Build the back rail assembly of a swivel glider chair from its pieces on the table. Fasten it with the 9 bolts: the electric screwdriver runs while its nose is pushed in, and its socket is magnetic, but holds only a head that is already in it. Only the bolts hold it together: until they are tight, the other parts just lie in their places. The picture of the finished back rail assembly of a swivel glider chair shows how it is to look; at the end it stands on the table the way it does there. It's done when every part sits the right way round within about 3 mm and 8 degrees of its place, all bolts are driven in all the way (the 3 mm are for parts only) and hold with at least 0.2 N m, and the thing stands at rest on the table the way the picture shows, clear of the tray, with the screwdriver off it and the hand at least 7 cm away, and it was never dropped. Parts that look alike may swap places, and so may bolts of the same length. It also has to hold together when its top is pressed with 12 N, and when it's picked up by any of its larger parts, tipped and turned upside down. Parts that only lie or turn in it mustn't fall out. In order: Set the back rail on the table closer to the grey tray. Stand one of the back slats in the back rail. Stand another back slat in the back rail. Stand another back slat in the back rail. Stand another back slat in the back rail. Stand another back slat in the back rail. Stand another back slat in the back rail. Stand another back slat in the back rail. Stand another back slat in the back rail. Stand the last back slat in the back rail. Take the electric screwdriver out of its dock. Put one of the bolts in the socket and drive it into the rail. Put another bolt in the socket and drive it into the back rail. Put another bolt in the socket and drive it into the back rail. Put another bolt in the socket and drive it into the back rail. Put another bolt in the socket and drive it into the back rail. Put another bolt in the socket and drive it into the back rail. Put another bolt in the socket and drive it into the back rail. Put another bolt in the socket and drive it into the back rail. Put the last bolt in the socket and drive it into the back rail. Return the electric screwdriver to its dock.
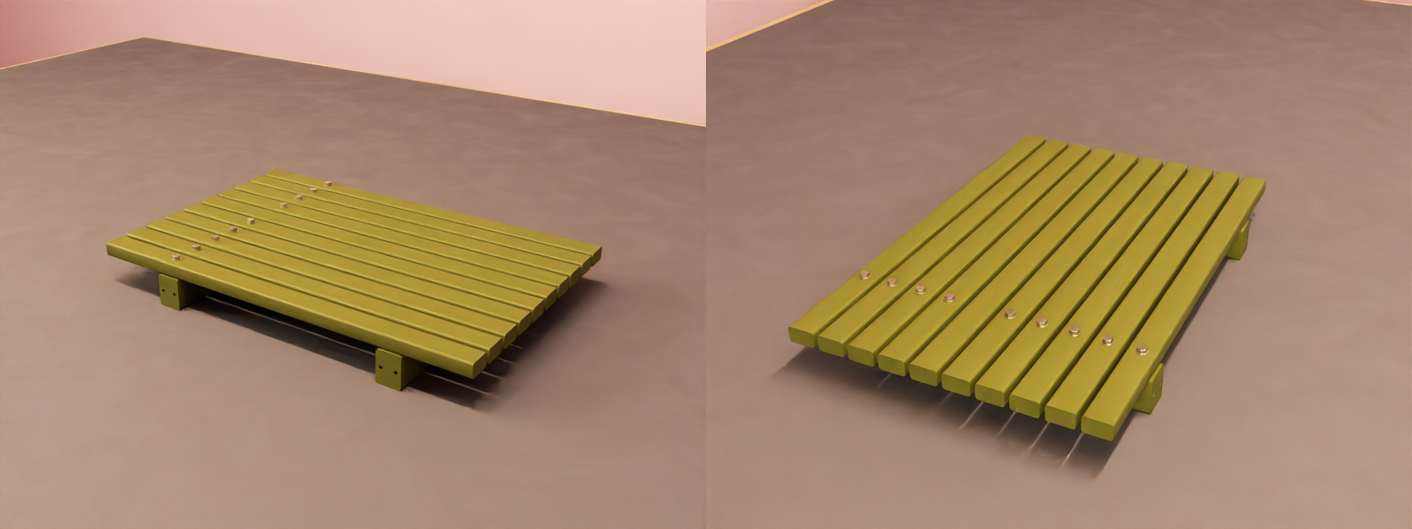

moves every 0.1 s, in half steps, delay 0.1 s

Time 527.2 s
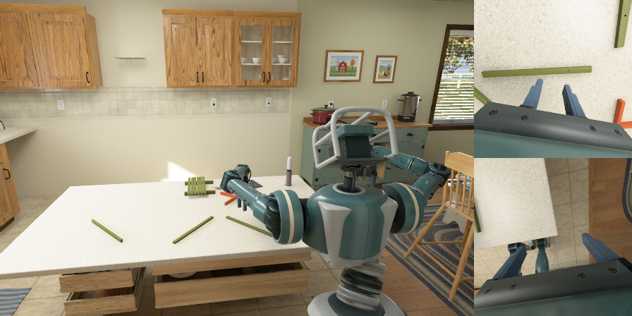C516 R656635591500600500598500518110e710597542 L509673616500600499433500574040e497606543

L494516505500424500500
L493516503500424500500
L491514504500424500500
L491514504501424502500
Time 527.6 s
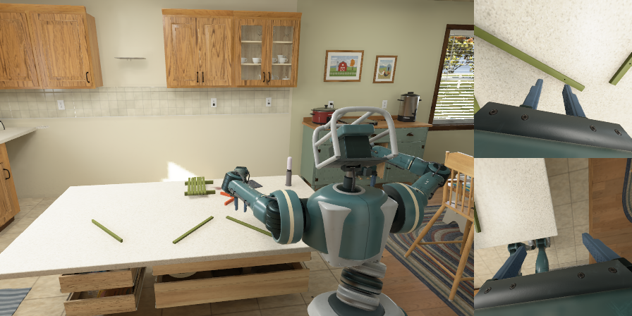C516 R656635591500600500598500518110e710597542 L507676617500600499404501527040e498608544

L493514503501424502500
L493516503500424500500
L493518503500422500500
L493520503500422500500
